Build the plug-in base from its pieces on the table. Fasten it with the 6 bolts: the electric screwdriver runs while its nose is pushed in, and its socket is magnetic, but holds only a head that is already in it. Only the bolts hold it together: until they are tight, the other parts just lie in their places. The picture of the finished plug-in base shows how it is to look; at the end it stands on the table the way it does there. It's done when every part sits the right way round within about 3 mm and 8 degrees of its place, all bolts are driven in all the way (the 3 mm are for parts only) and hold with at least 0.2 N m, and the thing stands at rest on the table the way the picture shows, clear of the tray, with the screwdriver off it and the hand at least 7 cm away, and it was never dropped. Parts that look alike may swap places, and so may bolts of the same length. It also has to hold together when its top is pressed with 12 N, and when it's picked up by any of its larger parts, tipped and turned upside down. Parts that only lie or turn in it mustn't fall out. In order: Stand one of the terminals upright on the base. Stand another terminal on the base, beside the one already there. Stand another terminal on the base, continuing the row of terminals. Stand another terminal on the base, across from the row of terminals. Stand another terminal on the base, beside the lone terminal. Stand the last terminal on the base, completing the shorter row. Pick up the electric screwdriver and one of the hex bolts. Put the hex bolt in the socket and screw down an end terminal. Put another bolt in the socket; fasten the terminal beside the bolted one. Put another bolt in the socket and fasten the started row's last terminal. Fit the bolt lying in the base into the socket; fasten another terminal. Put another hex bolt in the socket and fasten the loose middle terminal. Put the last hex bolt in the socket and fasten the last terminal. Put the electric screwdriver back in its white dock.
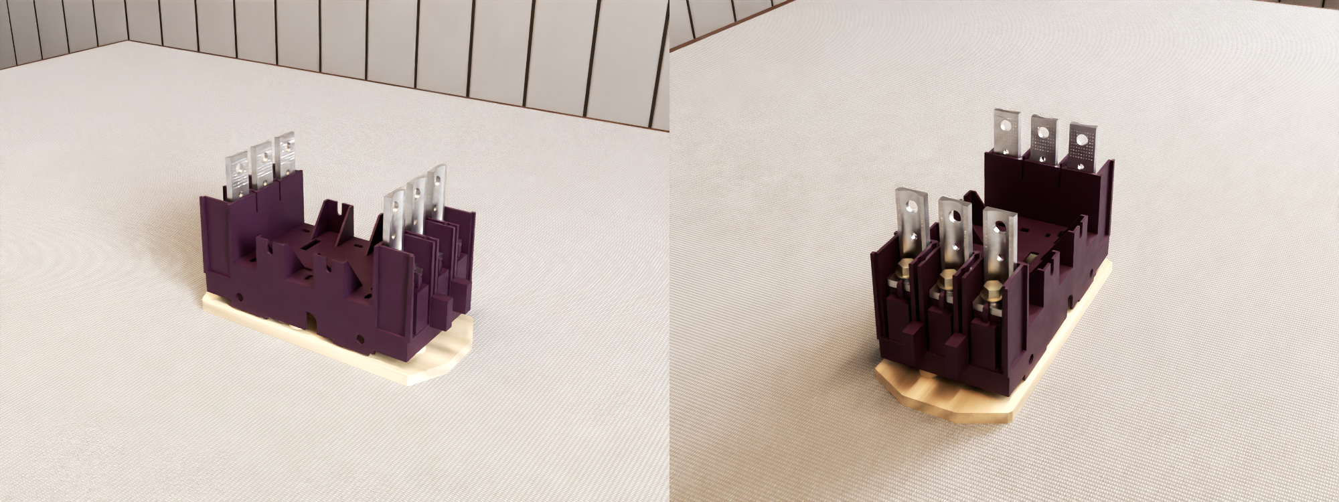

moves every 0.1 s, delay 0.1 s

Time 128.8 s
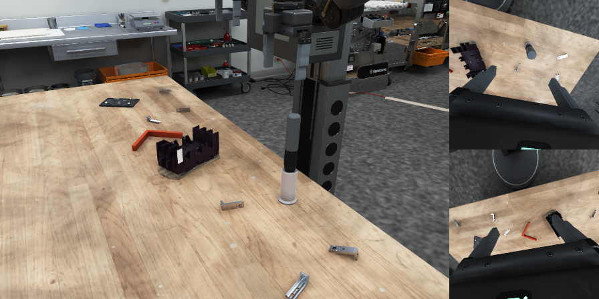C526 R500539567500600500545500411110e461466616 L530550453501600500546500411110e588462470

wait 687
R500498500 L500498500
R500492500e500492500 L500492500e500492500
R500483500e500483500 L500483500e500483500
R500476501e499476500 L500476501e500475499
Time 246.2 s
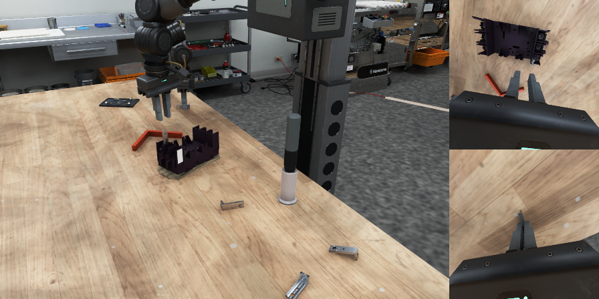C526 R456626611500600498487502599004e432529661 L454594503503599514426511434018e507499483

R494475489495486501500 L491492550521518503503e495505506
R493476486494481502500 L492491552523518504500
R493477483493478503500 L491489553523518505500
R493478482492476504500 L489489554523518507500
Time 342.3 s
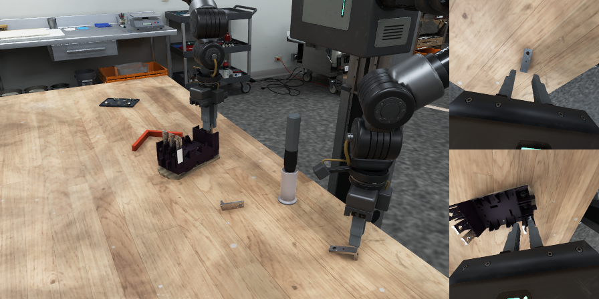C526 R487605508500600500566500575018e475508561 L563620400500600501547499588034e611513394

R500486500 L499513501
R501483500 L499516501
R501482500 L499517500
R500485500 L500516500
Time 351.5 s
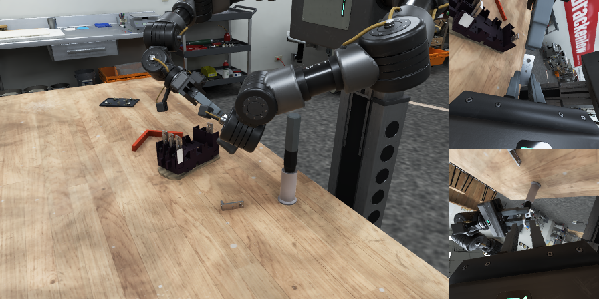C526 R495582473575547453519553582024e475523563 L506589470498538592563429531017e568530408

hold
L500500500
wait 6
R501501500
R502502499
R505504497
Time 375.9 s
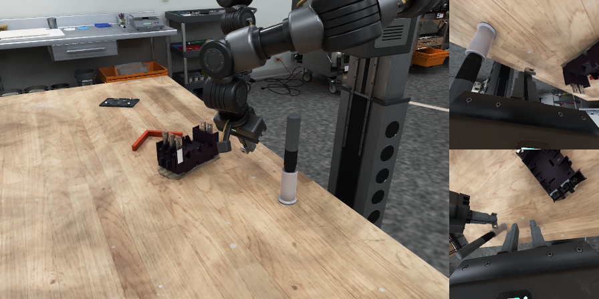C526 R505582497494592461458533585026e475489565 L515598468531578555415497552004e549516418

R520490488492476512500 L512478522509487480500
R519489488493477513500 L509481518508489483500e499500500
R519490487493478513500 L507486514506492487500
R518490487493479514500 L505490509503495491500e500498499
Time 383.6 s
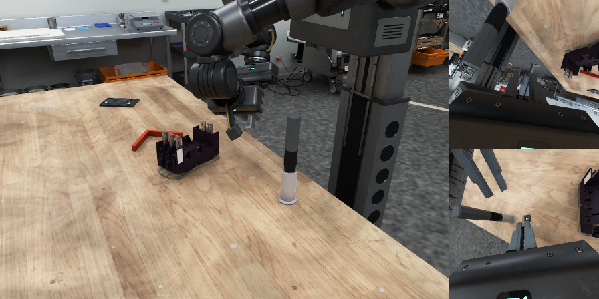C526 R514585483492584446421528554004e477497557 L515578458538564567408518535022e547499420

R478502521509524485500 L522504461489500506500
R477502521508525486500e492495515 L524507461488500506500
R476502521508526487500 L524508463488500506500
R475501522509526487500 L521506468490500506500
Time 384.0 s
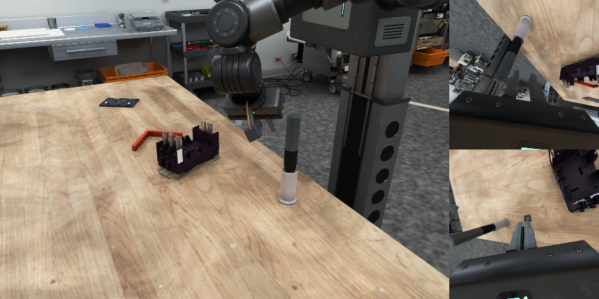C526 R505586492494591459452534581004e474495564 L524580442531577556407514533022e561494410

R476501521509526488500 L516504475492501505500
R476501520509527490500 L511502483494501503500
R476502520509527491500 L507502490496500501500
R476501521509527492500 L503501495
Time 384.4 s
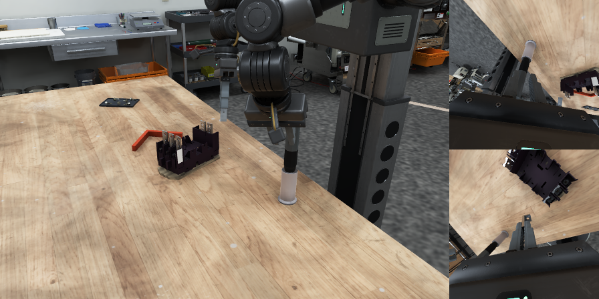C526 R494587501496596473494527596004e471495570 L531582432527584547406512532022e568492405

R477501521509528493500e498496507
R477501521510528494500
R477501520510528495500
R480501519509525496500
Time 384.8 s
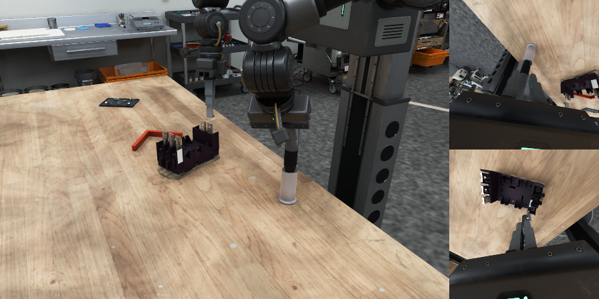C526 R485587510498599487535512593004e470494572 L531582431527584547406512532022e569493405

R482503517508522497500
R486505513506517498500
R490507510504513499500
R494511506503507500500
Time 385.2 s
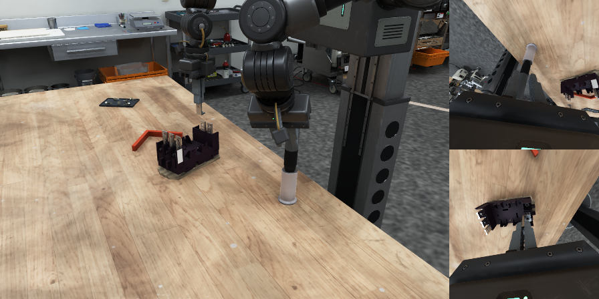C526 R478589516500600498562501579004e470497573 L531582431527584547406512532022e569493405

R498515503502503500500
R500516501
R500515500
R500512500
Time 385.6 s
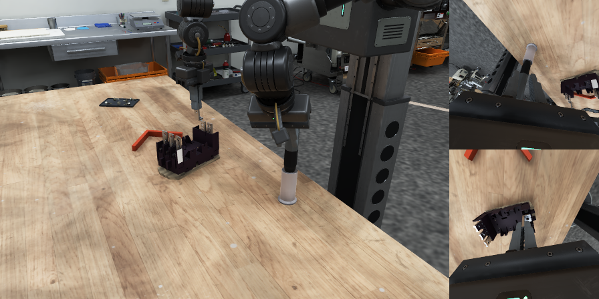C526 R477595517500600500566499576004e470501572 L531582431527584547406512532022e569493405

R500509500
hold
hold
hold
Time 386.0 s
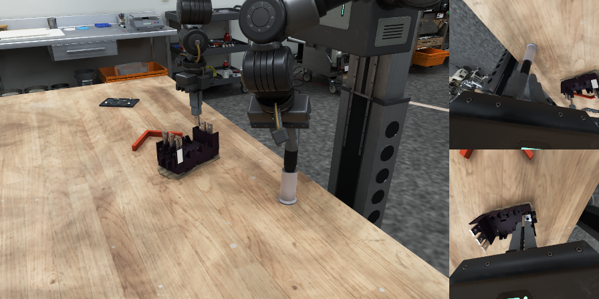C526 R477598517500600500565499576004e470503571 L531582431527584547406512532022e569493405

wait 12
R500501500
R500502501
R500503501
R500504501
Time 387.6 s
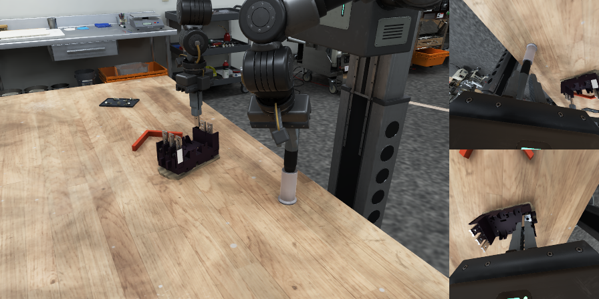C526 R476599518500600500565500576004e470503572 L531582431527584547406512532022e569493405

R500505500
R501506500
R501506500
R500505500
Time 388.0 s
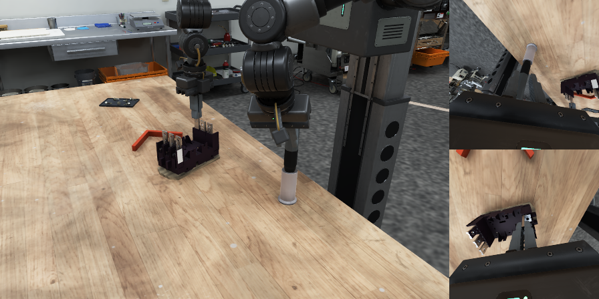C526 R477601518500600500565499576004e470505571 L531582431527584547406512532022e569493405

R499504500
R499505500
R499505499
R500505499
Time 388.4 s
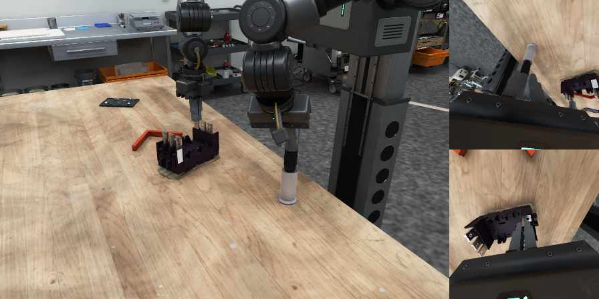C526 R476603517500600500565499576004e470507571 L531582431527584547406512532022e569493405

R500505499e501500498
R500506500 Le501499499
R500505500
R499503500
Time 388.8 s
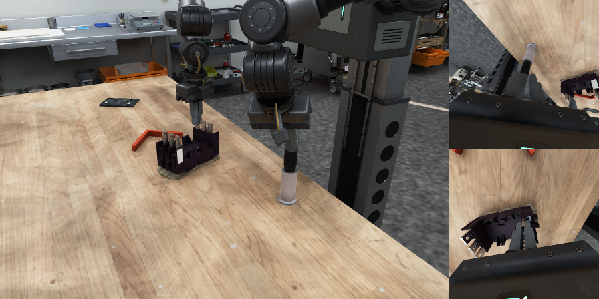C526 R476606517500600501565499576004e470508570 L531582431527584547406512531022e569493406

R499504500
R499504499
hold
R500500500
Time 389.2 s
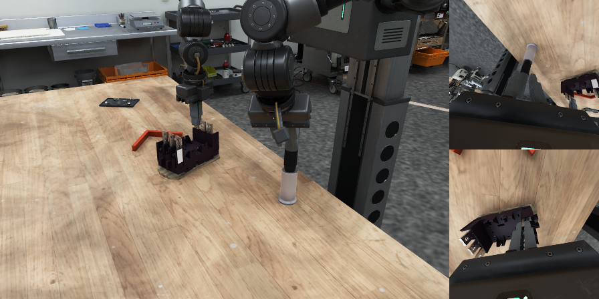C526 R476606517500600501565499576004e470508570 L531582432527584547406512531022e569493406

hold
hold
hold
hold
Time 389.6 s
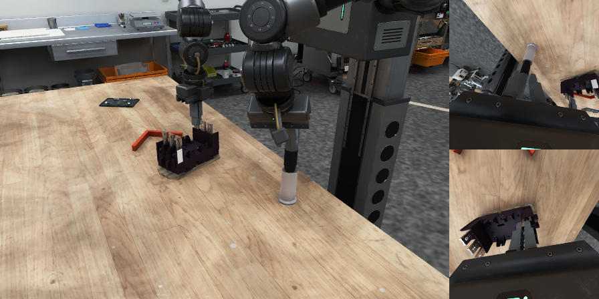C526 R476606517500600500565499576004e470508570 L531582431527584547406512531022e569493406

hold
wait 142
R500500500500500500514
hold
hold
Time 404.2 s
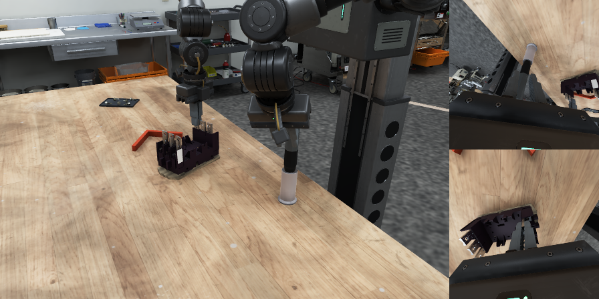C526 R476606517500600500565499576009e470508570 L531582431527584547406512531022e569493406

hold
R500499500 L500499500
R500497500 L498498500498500501500
R500493500 L496496500496500502500
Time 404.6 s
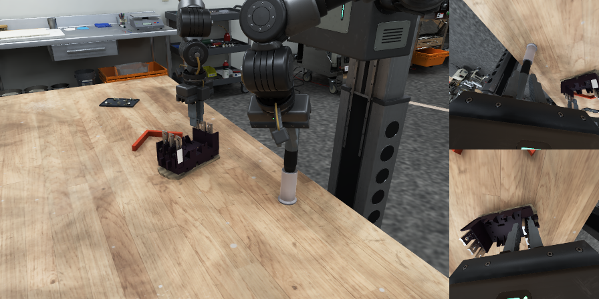C526 R476606517500600500565499576018e470508570 L531582431526585546406512531022e569492406

R500487500 L494493500494500504500
R500481500 L491490500491500505500
R500474501 L488487500489500507500
R500470501 L486486501487500507500
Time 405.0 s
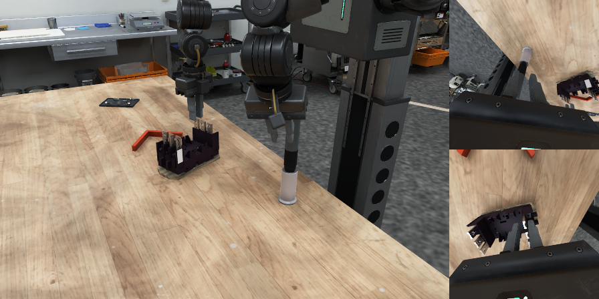C526 R476598517500600500565500576018e470502571 L527578431520592535405509530022e571488406

R499472501 L488486501488500507500
R499476500 L490488500490500506500
R499482501 L493492499493500504500
R500488500 L495496499496500502500
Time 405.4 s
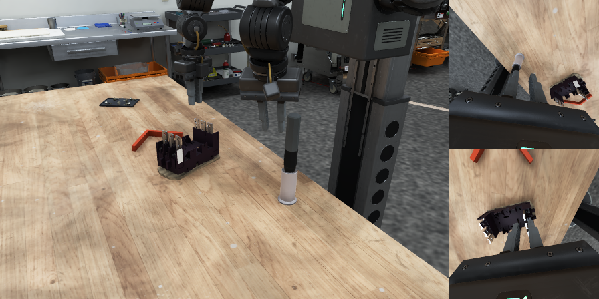C526 R476588517500600500565500576018e470496573 L523573431512597521404506529022e572483407

R500494500
L499499500
hold
hold
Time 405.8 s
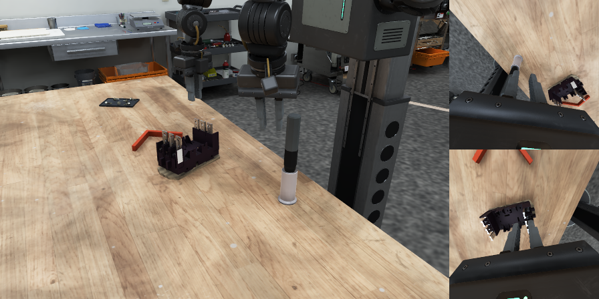C526 R476586517500600500565499576018e470495573 L522572431511597520404505529022e572483407

hold
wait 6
B500500498
R499500503500501500500 L498500502 B500500493
R498500507500502500500 L493500505500502500500 B500500485
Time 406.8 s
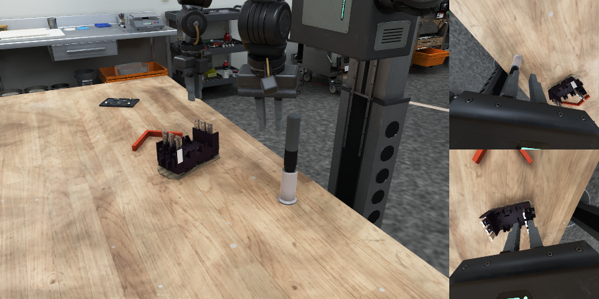C526 R476586519500600500566499575018e470495575 L521573432512597520405505530022e570483407

R497500512499503500500 L488500508499503500500 B500500478
R496500515499503500500 L486499511499503500500 B500500471
R496500516500503500500e497497513 L486499512500503500500 B500500464
R497500515500503500500 L487499511500503500500 B500500458
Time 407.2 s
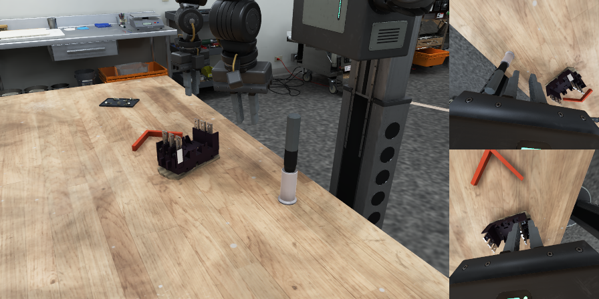C526 R472586535500600500575500566018e471494591 L505572443514597518409505542022e552483414

R499500514500503500500 L489500510500503500500 B500500452
R500500513500503500500 L490500511500503500500 B500500447
R499500513500503500500 L491500511500503500500 B500500441
R500500513500502500500 L491500511500503500500 B500500435
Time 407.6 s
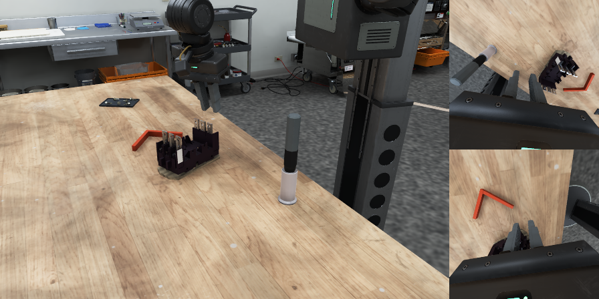C526 R471586562500600500587500549018e479494617 L485573465518597515420505560022e525483429

R501500513500502500500 L492499511500502501500 B500500432
R502499511500502500500 L494499510500502501500 B500500427
R502499509500502500500 L496499509500502500500 B500500424
R503500508500502500500 L497499508500502500500e496496510 B500500423
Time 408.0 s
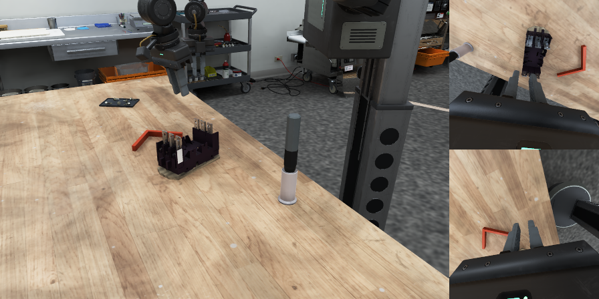C526 R477586595500600500597500525018e497494647 L466573498520597510438505578022e497483454

R503500506 L498500506 B500500421
R503500504500501500500 L499500505500501501500 B500500418
R502499504500501500500 L500500505500501500500 B500500417
R502499503500501500500 L500499504 B500500417
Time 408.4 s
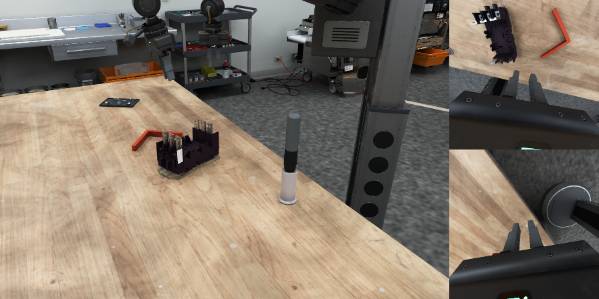C526 R492586626500600500600500499018e524494672 L455573535522597504460505592022e475482485

B500500418
B500500418
R500500499 B500500420
R499500498 L500500497 B500500422
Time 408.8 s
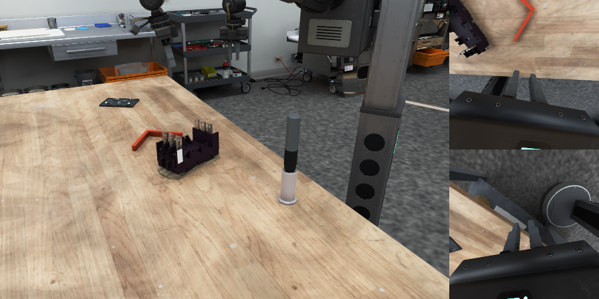C526 R513586651500600500596500474018e556494688 L455573573523597498484505599022e462482519

R498500497500499500500 L500500495 B500500425
R496500496 L499499493500499500500 B500500430
R494499495500498500500 L498499491500498500500 B500500434
R493499494 L498500490500498500500 B500500439
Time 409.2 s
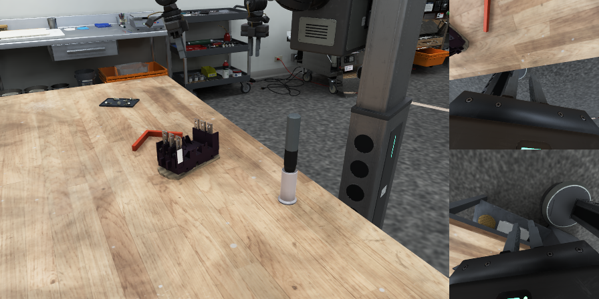C526 R535586667500600499589500455018e584495693 L462572602522597494505505600022e457482548

R492499494501498500500 L497500489500498500500 B500500443
R492500495500498500500 L496500489500498500500 B500500449
R491500495500497500500 L495500489500497500500 B500500455
R489500495500497500500 L495500488500497500500 B500500461
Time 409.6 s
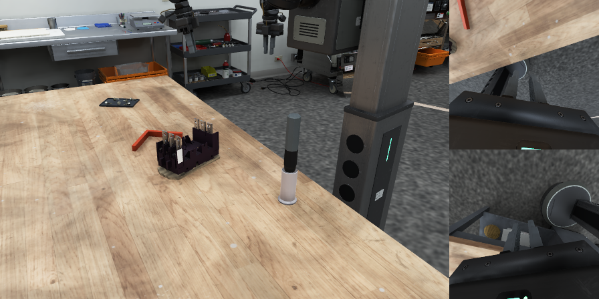C526 R550586675500600500583500444018e603495693 L469573619521597491518505598022e456482567

R488500494500497500500 L494500487500497500500 B500500467
R487499494500498500500e487497493 L493500485500497500500 B500500474
R487500494500497500500 L492500485500497500500 B500500481
R486499494500497500500 L492500485501497500500 B500500489
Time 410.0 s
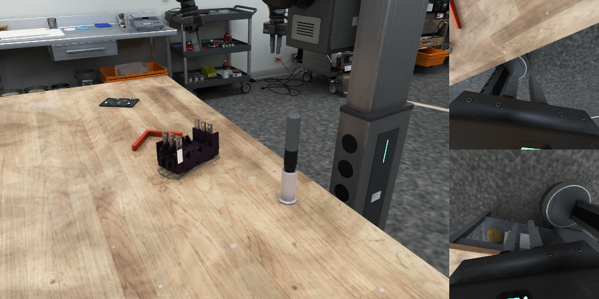C526 R555586677500600500580500440018e609494690 L472573624520597490521505598022e454482573

R485499494500497500500 L492500485500497500500 B501500495
R486500494501497500500 L492500485500497500500 B507500500
R489501495501497500500 L494500488500498500500 B518500501
R493501499 L495501495500498500500 B530500501
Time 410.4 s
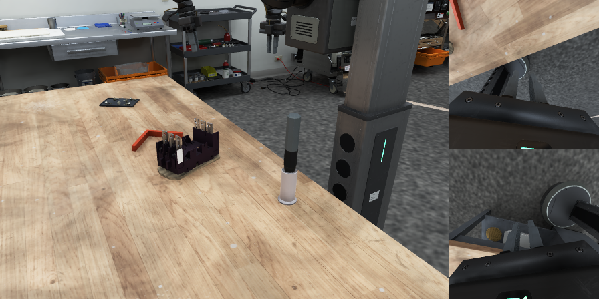C526 R549586677500600501582500443018e603494690 L468572622520598492518505598022e449483570

R495502503499499500500 L497502501 B541500501
B551500501
B557500500
B559500500
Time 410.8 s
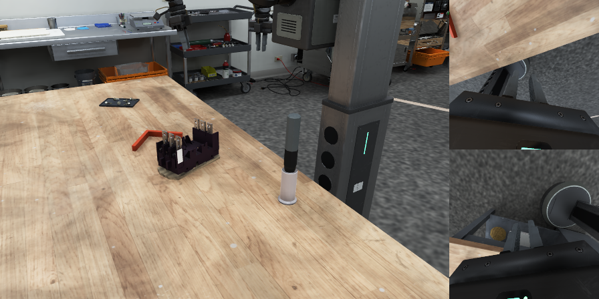C526 R536586696500600500583500444018e591494708 L456572640520598492517505598022e438483587

B559500501
L500499498 B557500501
B551500501
L501500500 B543500500
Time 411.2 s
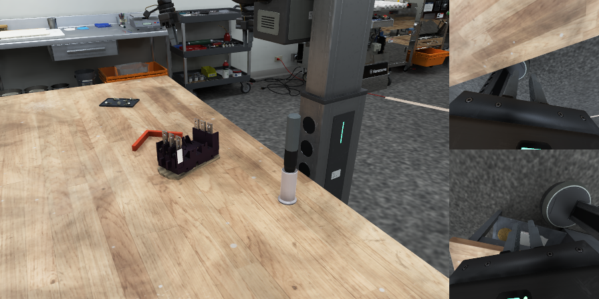C526 R522587717500600500583500444018e577494729 L442573661521597491517505598022e425483608

L502499499 B533500500
B521500500
hold
L502498496 B501500503
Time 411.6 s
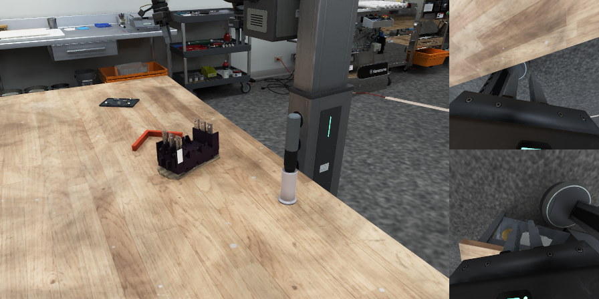C526 R517587726500600499583499444018e572494738 L437573670521597491517505598022e419483617

R499498495 L500498493 B499500509
R493499496500498500500 L496499491500498500500 B500500516
R488501496500497500500 L493501489500497500500 B500500522
R487501495500497500500 L493501488500497500500 B500500528
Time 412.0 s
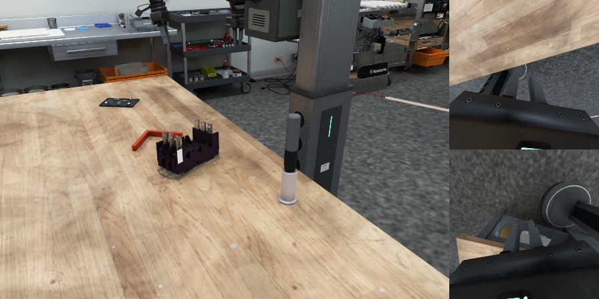C526 R510586722500600500586500450018e564494736 L434572661521598493510505599022e418483607

R488500492500497500500 L495500486500497500500 B500500534
R490499492500497500500 L496499485500497500500 B500500539
R491499492 L496499486500497500500e498498486 B500500544
R490500493500498500500 L497500486500498500500 B500500551
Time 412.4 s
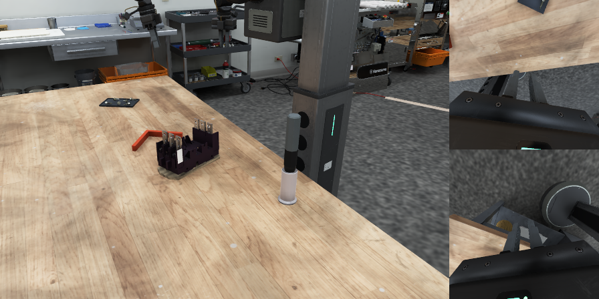C526 R492586711500600499593500464018e545495731 L427572638522598496494505600022e418484583

R490500493500497500500 L497500487500498500500 B500500556
R491500492501497500500 L497500487500498500500 B500500560
R493499492 L499499487500498500500 B500500564
R494499492500498500500 L501499488500498500500 B500500568
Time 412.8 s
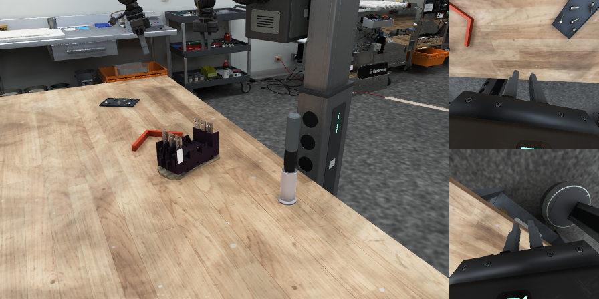C526 R471586691500600500599500485018e519495720 L423573606522597501474505596022e426484550

R495499493500498500500 L501499490500498500500 B500500572
R495500493500498500500 L501500491500498500500 B500500575
R496500494500498501500 L501500491500498500500 B500500577
R497500495 L502500493 B500500580
